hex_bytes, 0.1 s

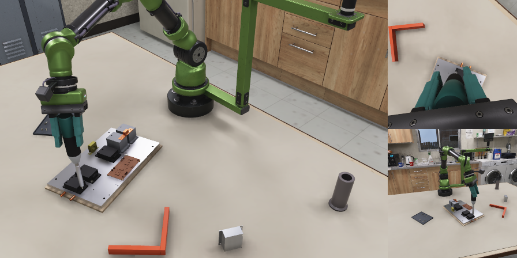R -301 561 720, 2 94 -35, -100 0 -7, 38. Camera 757, 0 59 81, 100 0 0

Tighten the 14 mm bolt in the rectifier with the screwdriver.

7FB80880C800800800FC1
